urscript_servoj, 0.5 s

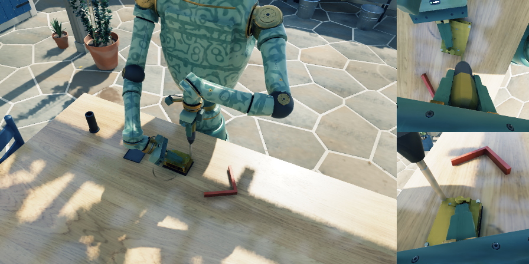R joints 39 3 -47 50 111 -84 108, 417 63 59, -28 79 -54, 94 34 0, 0. L joints 64 30 -77 116 106 -121 32, 369 95 202, 0 -1 -100, -100 0 0, 30. Torso joints 400. Base. Camera 1056 404 983, -64 -26 -72, -41 91 3
servoj([0.6727, 0.0509, -0.8123, 0.8677, 1.9410, -1.4722, 1.8837]) # right
rq_move(255) # right
servoj([1.1130, 0.5301, -1.3418, 2.0218, 1.8550, -2.1109, 0.5544]) # left
rq_move(186) # left
set_torso([0.400])
set_base([0.000, 0.000, 0.0000])

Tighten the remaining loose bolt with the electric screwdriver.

servoj([0.6725, 0.0497, -0.8134, 0.8630, 1.9375, -1.4705, 1.8810]) # right
servoj([1.1800, 0.5344, -1.3488, 2.0427, 1.9384, -2.1288, 0.5935]) # left
rq_move(255) # left
set_base([0.000, 0.000, 0.0001])
